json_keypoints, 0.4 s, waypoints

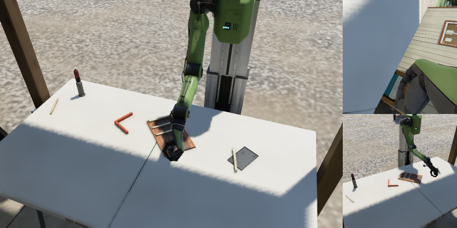R 693 -173 181, 65 -57 -51, 53 81 -24, 0, tips 18 39 106, 20 51 108, 7 43 69, -10 41 61. Base. Camera 1523 110 1197, -73 -22 -65, -28 96 -1
{"arm": {"points": [615.2, -104.7, 241.7, 687.4, -181.3, 183.2, 698.0, -165.0, 178.5], "thumb": [17.7, 39.3, 106.2], "index": [19.7, 51.2, 107.8], "middle": [6.7, 43.5, 68.6], "ring": [-10.0, 41.4, 60.7]}, "base": [0.0, 0.0, 0.000]}

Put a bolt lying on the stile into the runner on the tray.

{"arm": {"points": [615.4, -104.5, 238.4, 687.5, -181.4, 180.1, 698.1, -165.1, 175.3], "thumb": [18.1, 41.1, 105.4], "index": [20.1, 48.3, 105.9], "middle": [6.6, 43.5, 69.2], "ring": [-10.0, 41.4, 61.1]}}
